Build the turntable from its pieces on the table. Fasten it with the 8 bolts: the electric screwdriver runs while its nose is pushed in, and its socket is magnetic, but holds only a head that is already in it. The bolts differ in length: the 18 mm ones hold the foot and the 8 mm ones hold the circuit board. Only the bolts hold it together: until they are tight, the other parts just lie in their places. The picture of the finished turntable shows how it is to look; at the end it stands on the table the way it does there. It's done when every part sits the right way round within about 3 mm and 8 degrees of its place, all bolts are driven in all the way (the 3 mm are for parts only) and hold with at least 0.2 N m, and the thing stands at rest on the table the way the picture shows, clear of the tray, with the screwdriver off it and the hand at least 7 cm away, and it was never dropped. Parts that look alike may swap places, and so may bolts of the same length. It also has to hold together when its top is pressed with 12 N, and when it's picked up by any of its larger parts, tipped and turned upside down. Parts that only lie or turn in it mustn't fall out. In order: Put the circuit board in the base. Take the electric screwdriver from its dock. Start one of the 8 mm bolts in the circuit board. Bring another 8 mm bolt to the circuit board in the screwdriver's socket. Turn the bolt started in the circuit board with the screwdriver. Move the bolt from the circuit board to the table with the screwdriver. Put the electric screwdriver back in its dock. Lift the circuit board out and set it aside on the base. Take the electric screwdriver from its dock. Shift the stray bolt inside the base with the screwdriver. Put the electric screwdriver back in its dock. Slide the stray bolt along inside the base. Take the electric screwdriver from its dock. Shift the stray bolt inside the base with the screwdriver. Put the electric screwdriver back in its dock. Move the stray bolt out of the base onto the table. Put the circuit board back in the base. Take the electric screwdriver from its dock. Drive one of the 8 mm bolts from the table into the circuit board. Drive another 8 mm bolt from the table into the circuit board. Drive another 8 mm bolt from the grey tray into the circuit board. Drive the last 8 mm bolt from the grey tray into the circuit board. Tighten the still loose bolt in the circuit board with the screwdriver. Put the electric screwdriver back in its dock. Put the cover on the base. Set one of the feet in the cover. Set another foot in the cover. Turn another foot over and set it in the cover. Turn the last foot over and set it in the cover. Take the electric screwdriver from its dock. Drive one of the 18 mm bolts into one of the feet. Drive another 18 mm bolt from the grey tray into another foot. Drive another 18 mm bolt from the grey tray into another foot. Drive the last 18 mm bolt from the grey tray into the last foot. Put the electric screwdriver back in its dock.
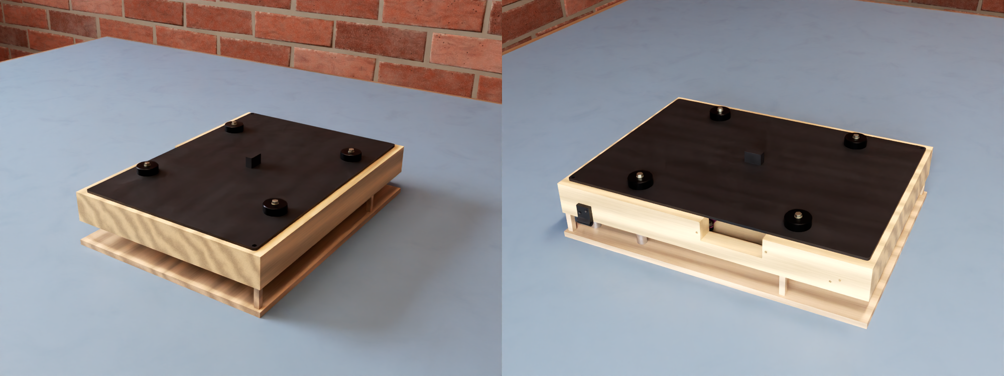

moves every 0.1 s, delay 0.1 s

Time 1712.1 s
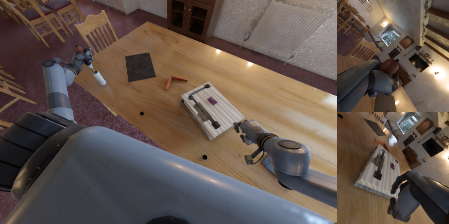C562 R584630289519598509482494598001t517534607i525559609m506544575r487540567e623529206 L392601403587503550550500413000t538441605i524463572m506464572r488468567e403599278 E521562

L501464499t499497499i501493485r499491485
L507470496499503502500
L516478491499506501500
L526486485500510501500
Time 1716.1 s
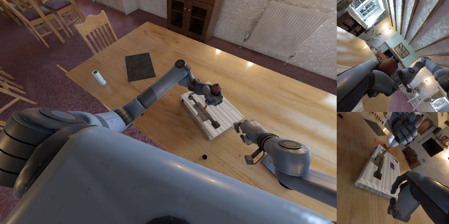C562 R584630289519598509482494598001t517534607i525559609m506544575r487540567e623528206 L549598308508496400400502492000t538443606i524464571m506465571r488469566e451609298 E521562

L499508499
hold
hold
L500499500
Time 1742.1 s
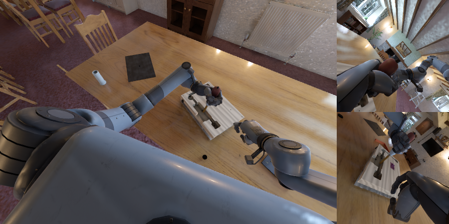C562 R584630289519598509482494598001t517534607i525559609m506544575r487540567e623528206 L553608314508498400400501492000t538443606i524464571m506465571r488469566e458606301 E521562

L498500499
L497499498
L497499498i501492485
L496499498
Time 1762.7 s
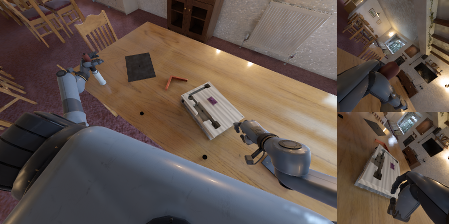C562 R584630289519598509482494598001t517534607i525559609m506544575r487540567e623528206 L390617405577498564564501423087t521506624i528402626m506402626r483404623e413606280 E521562

Lt496507498i501492498m500491499r499489498
hold
L498500498
L495500495t500501500
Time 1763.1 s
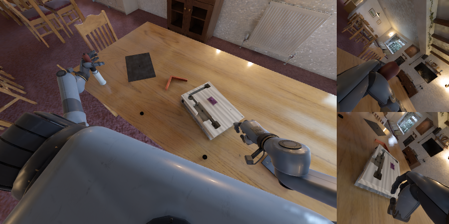C562 R584630289519598509482494598001t517534607i525559609m506544575r487540567e623528206 L390617405577498564564501423096t517512622i529395624m506393625r482393621e413606280 E521562

L488500489
L479500483
L473500479
L469500477
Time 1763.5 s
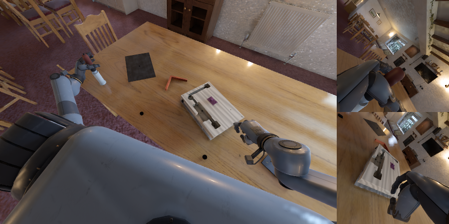C562 R584630289519598509482494598001t517534607i525559609m506544575r487540567e623528206 L381617398577498564564501423096t517513622i529394623m506393625r482393621e410606277 E521562

L470500477e487493491
L473501478
L479501482
L486501487
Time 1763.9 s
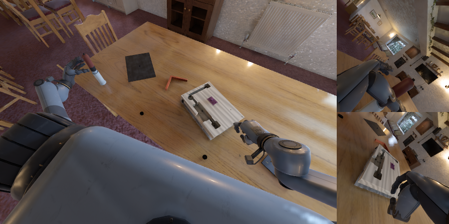C562 R584630289519598509482494598001t517534607i525559609m506544575r487540567e623528206 L370617389577498564564501423096t517513622i529394623m506393625r482393621e406603274 E521562

L493500493
hold
hold
L500500500
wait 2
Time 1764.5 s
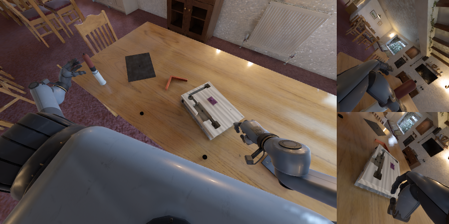C562 R584630289519598509482494598001t517534607i525559609m506544575r487540567e623528206 L368617387577498564564501423096t517513622i529394623m506393625r482393621e405603273 E521562

Lm500507500r500502500
Lm500530496r502521501
Lm500553476r504549488
Lm500552460r505561459
Lm500531457r503542449
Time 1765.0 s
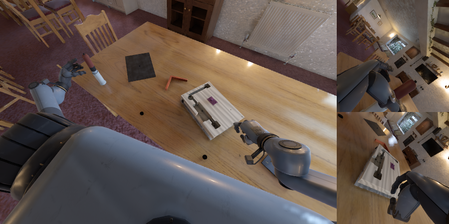C562 R584630289519598509482494598001t517534607i525559609m506544575r487540567e623528206 L368617387577498564564501423077t517513622i529394623m506446602r486444608e405603273 E521562

Lr501517463
hold
Lm500500496r500501494
Lr500500495
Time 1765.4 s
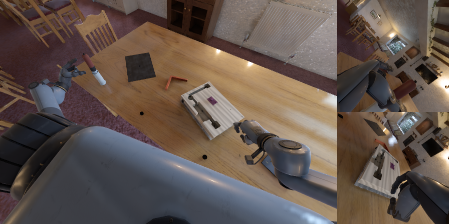C562 R584630289519598509482494598001t517534607i525559609m506544575r487540567e623528206 L368617387577498564564501423071t517513622i529394623m506456576r487460570e405603273 E521562

Lm500500499
hold
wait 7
L500498500t500495502i499510502
L500494500500501501500t500490502i499516502
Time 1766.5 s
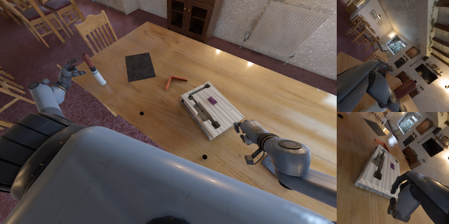C562 R584630289519598509482494598001t517534607i525559609m506544575r487540567e623528206 L368617387577498564564501423072t517513622i529394623m506456575r487460567e405603273 E521562

L500489500501503503500t500489502i499515499
L501482499501505504500t500489500i499511494
L501475499502508505500t500490496i500510487
L501466499503510507500t500490491i499511486
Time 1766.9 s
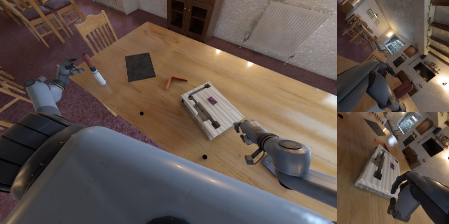C562 R584630289519598509482494598001t517534607i525559609m506544575r487540567e623528206 L368611387581501559559505419048t517499624i527414621m506456575r487460567e402600274 E521562

L501459500503511508500t500488485i499510490
L500455501504513509500t500489487i499510496
L502455501505514510500t500490492i499510499
L506460500505514510500t500490497i499512500
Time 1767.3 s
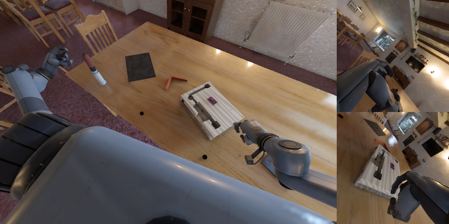C562 R584630289519598509482494598001t517534607i525559609m506544575r487540567e623528206 L369593386589509544542517411026t517484609i526428609m506456575r487460567e395591279 E521562

L512469498506513509500t500489499i499511500
L520477496507513509500t500490500i500505500e494487508
L527486494506514510500t500493500i500504500
L532497492507514510500t500494500
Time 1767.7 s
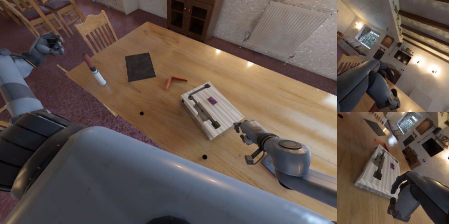C562 R584630289519598509482494598001t517534607i525559609m506544575r487540567e623528206 L376581385594520526520530407008t517472608i525439609m506456575r487460567e393585283 E521562

L537505491508514509500t500501500i500502499
L540510489508513509500t500498498i499508496m500500498r500499498
L542511488508513509500t501491495i499513493m500500497r500500497
L543511487509514509500t502487493i499513492m500500497r500500497
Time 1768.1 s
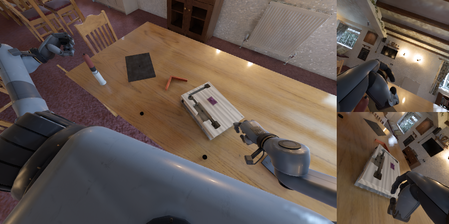C562 R584630289519598509482494598001t517534607i525559609m506544575r487540567e623529206 L393584380594532510495542409002t517469607i525445607m506456574r487460565e396591281 E521562

L544511487509514508500t501490496i499506497m500500497r500500497
L545511486509514508500t500503503i501490505m500500503r500500503
L545512486510514508500i501491505e507511494
L543512486510514507500
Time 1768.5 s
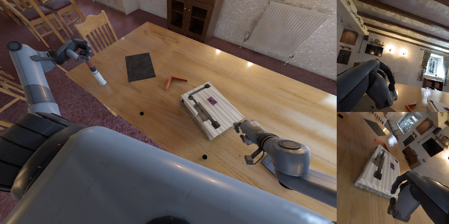C562 R584630289519598509482494598001t517534607i525559609m506544575r487540567e623529206 L413589373590544496471552420000t518463605i525446606m506456573r487460565e400597279 E521562

L543511487510514507500
L544509488511514508500t499501501
L544509489511514507500
L543510488511514507500
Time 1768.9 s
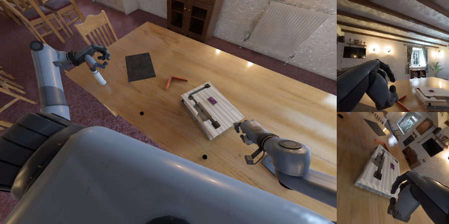C562 R584630289519598509482494598001t517534607i525559609m506544575r487540567e623528206 L432594367582556485449559437001t517466607i525442609m506456575r487460567e405601279 E521562

L542511487511514507500
L541511487511514506500
L541511486512514506500
L543510485512514506500
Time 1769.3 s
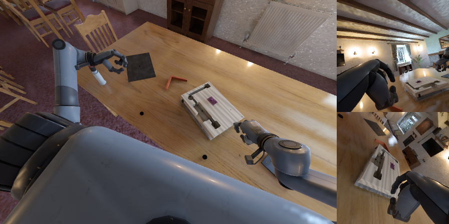C562 R584630289519598509482494598001t517534607i525559609m506544575r487540567e623528206 L451600361572567479432562461001t517467608i525442609m506456575r487460567e409604280 E521562

L545511485511514505500
L546513486512514505500
L547514486512515506500
L546514488511515506500
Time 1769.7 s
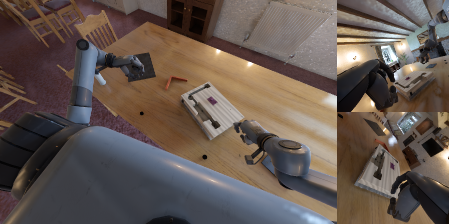C562 R584630289519598509482494598001t517534607i525559609m506544575r487540567e623528206 L471606354561576478421560489001t517467608i525442609m506456575r487460567e414606282 E521562

L546513488511514505500
L545512486512514505500
L545512485512514505500
L544512486512514504500
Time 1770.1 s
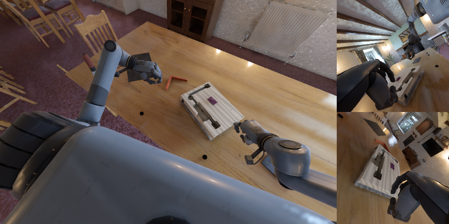C562 R584630289519598509482494598001t517534607i525559609m506544575r487540567e623528206 L491612348549585480416552518001t517467608i525442609m506456575r487460567e420607287 E521562

L544512486512515504500
L542510487511515504500
L542510486511515504500
L543511484510515504500
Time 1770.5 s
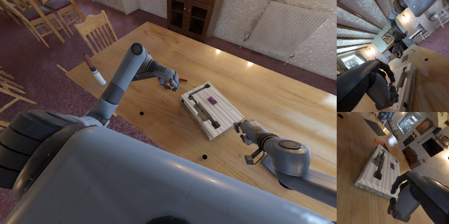C562 R584630289519598509482494598001t517534607i525559609m506544575r487540567e623528206 L510618343539591485421541545001t517467608i525442609m506456575r487460567e428607295 E521562

L544511483510515504500
L544511483510515504500
L544510483510515504500
L544510482511515504500
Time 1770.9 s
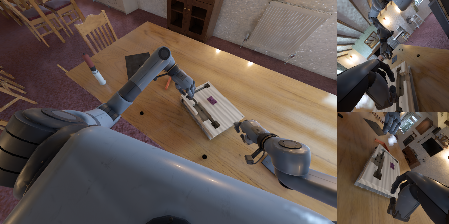C562 R584630289519598509482494598001t517534607i525559609m506544575r487540567e623528206 L526622336531595490430530565001t517467608i525442609m506456575r487460567e437606301 E521562

L542511483510514503500
L538513487509513502500
L532515491508511502500
L526516492507509501500
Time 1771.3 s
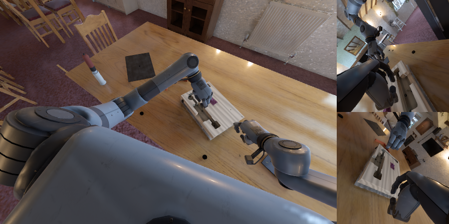C562 R584630289519598509482494598001t517534607i525559609m506544575r487540567e623528206 L546629329524597499448514584001t517467608i525442609m506456575r487460567e454602308 E521562

L519516494505507500500
L511517497503504500500
L506516498
L503514499
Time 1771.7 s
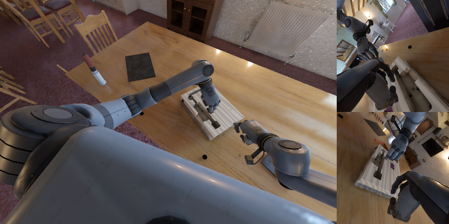C562 R584630289519598509482494598001t517534607i525559609m506544575r487540567e623528206 L553636327523597503455508589001t517467608i525442609m506456575r487460567e459601308 E521562

L501511499
L499507499
L499504499
hold
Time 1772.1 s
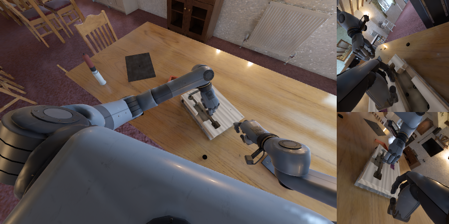C562 R584630289519598509482494598001t517534607i525559609m506544575r487540567e623528206 L554641327523597503455508589001t517467608i525442609m506456575r487460567e459602307 E521562

hold
hold
L500500500
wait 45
L498500500
L495501500
L490502500501500500500
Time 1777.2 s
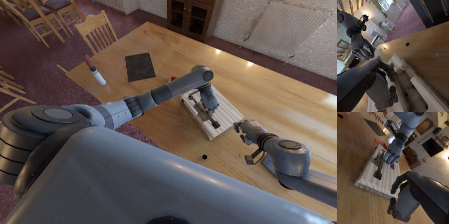C562 R584630289519598509482494598001t517534607i525559609m506544575r487540567e623528206 L553641327523597503455508589001t517467608i525442609m506456575r487460567e458602307 E521562

L486503501
L488505501
L492507500
L496507500
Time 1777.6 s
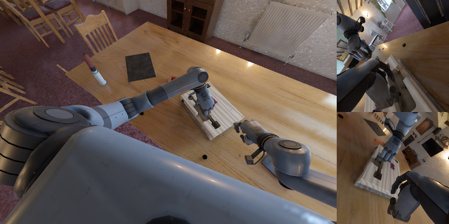C562 R584630289519598509482494598001t517534607i525559609m506544575r487540567e623528206 L548643327523597504455507589001t517467608i525442609m506456575r487460567e454603306 E521562

L499506500
L500504500
hold
hold
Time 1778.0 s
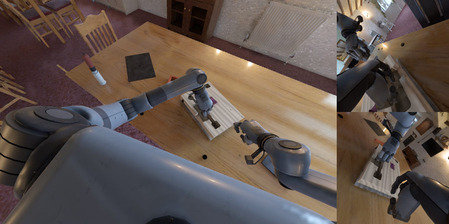C562 R584630289519598509482494598001t517534607i525559609m506544575r487540567e623528206 L548645327523597504455507589001t517467608i525442609m506456575r487460567e454604305 E521562

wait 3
L500501500
L500503501
L500504501
L500505501
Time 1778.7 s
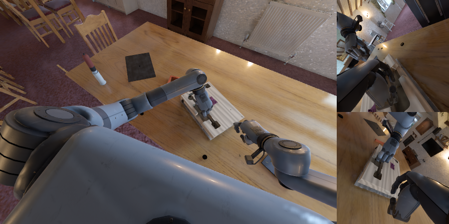C562 R584630289519598509482494598001t517534607i525559609m506544575r487540567e623528206 L548646327523597504455507589001t517467608i525442609m506456575r487460567e454604305 E521562

L500506501
L500506501
L500505500
L500504500
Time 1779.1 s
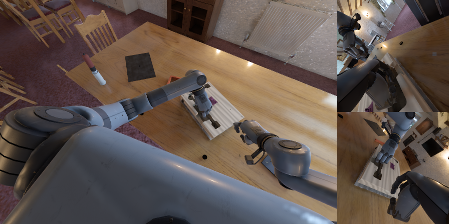C562 R584630289519598509482494598001t517534607i525559609m506544575r487540567e623528206 L548649328523597504455507589001t517467608i525442609m506456575r487460567e455604305 E521562

L500504500
L500503500
hold
L500500499
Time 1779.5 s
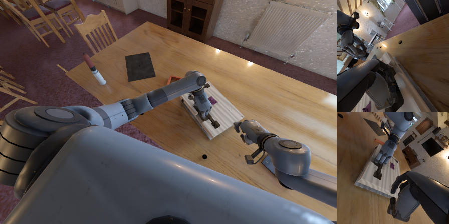C562 R584630289519598509482494598001t517534607i525559609m506544575r487540567e623528206 L548650328523597504455507589001t517467608i525442609m506456575r487460567e455604305 E521562

hold
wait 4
L500501500
L500502500
L500503500
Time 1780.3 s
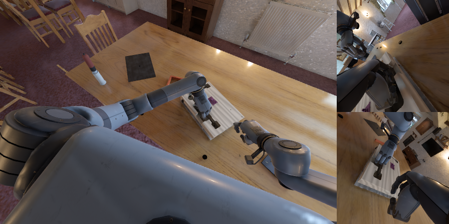C562 R584630289519598509482494598001t517534607i525559609m506544575r487540567e623528206 L548651328523597504455507589001t517467608i525442609m506456575r487460567e455604305 E521562

L500503499
L500503499
Lt500499500
Li500499500
hold
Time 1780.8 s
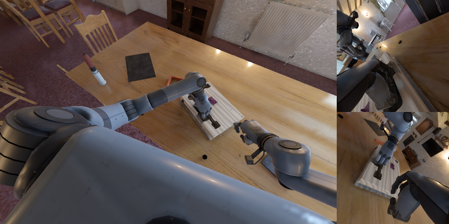C562 R584630289519598509482494598001t517534607i525559609m506544575r487540567e623528206 L548651328523597504455507589000t517466607i525442609m506456575r487460567e455604305 E521562

hold
Lt501500501i500499501
hold
hold
Li500498501
hold
hold
hold
Li500499501
Lt501501500
hold
Lt501501501
Li500499502
hold
hold
Li500498501
Lt500501500
hold
hold
hold
hold
hold
Li500497502
Lt499500501
hold
hold
hold
hold
hold
Lt500501500
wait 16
L500501500
L500500500
Li500497501
L499500500
L499501500
L500502500
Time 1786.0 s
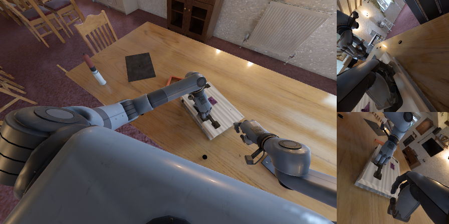C562 R584630289519598509482494598001t517534607i525559609m506544575r487540567e623528206 L548651327523597504455507589002t517466608i525439609m506456575r487460567e455604305 E521562

L500503500i500500501
Li500500501
Lt500499500
Lt501497499i500502499m500500499r500500499
Lt501495498i500504498m500500497r500500497
hold
Lm500500497r500500497
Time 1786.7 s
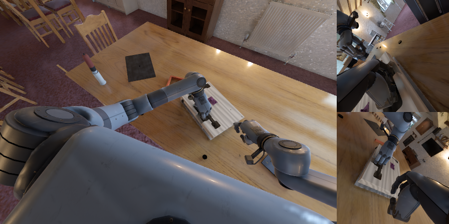C562 R584630289519598509482494598001t517534607i525559609m506544575r487540567e623528206 L548652327523597504455507589000t518463606i525443607m506456573r487460565e455604305 E521562

Lm500500497r500500497
Lt499504502i500497502m500500503r500500503
Li500497503
Li500496503
Lt499503501
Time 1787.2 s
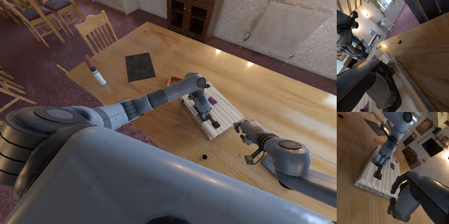C562 R584630289519598509482494598001t517534607i525559609m506544575r487540567e623528206 L548652328523597504455507589000t517464607i525443608m506456574r487460566e455604305 E521562

L500501500t500503501
Li500497502
Li500497502
Lt500502501i500497502
hold
Li500497502
hold
Li500497502
hold
Lt500501501
hold
Li500497502
L500501500
L499500501i500497502
hold
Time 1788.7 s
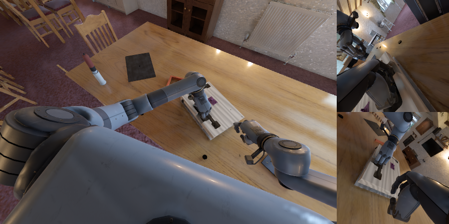C562 R584630289519598509482494598001t517534607i525559609m506544575r487540567e623528206 L548651328523597504455507589002t517467608i525441609m506456575r487460567e455604305 E521562

L499501501
L499503500t500499500
hold
Lt500499499i500499501
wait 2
L499503500i500499501
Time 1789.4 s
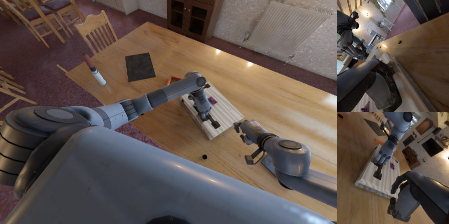C562 R584630289519598509482494598001t517534607i525559609m506544575r487540567e623528206 L548651328523597504455507589001t517466607i525440609m506456575r487460567e455604305 E521562

Li500500501
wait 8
Li500500501
hold
hold
hold
hold
hold
hold
Li500500502
hold
hold
Lt500496500i500505500
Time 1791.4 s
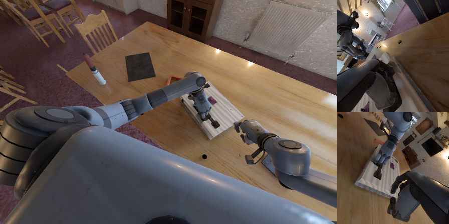C562 R584630289519598509482494598001t517534607i525559609m506544575r487540567e623528207 L548651328523597504455507589001t517466607i525442609m506456575r487460567e455604305 E521562

Li500506500
hold
Lt500497500i500504500
Lt500497500
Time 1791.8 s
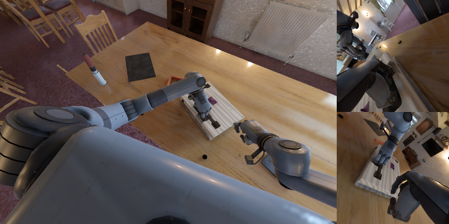C562 R584630289519598509482494598001t517534607i525559609m506544575r487540567e623528206 L548651328523597504455507589000t517462607i524447608m506456575r487460567e455604305 E521562

Lt500497500
Lt500500499i500501499r500500499
L499500502t501499499i500502499m500500497r500500497
L499498502
